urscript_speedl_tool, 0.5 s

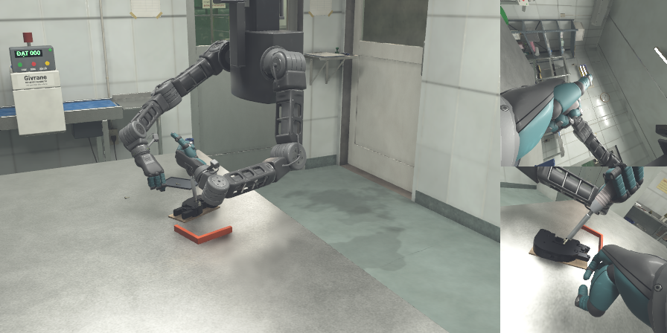R -326 635 1740, 11 99 7, 56 0 -83, 4, tips 18 33 106, 18 61 108, 6 43 74, -10 40 66. L -198 428 1678, 9 -54 84, 100 6 -7, 0, tips 67 -94 79, 21 -34 70, 5 -30 60, -11 -29 56. Base. Camera 700, 0 30 95, 100 1 0

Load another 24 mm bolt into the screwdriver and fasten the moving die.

speedl(in_tool([0.000, 0.000, 0.000, 0.00, 0.00, 0.00]), a=5) # right
rq_move(245) # right
set_thumb([0.000, 0.000, 0.000]) # right
set_index([0.000, 0.000, 0.000]) # right
set_middle([0.000, 0.000, 0.000]) # right
set_ring([0.000, 0.000, 0.000]) # right
speedl(in_tool([-0.043, 0.007, 0.067, -0.03, -0.36, 0.01]), a=5) # left
rq_move(255) # left
set_thumb([0.000, 0.000, 0.000]) # left
set_index([0.000, 0.000, 0.000]) # left
set_middle([0.000, 0.000, 0.000]) # left
set_ring([0.000, 0.000, 0.000]) # left
set_base([0.000, 0.000, 0.000])
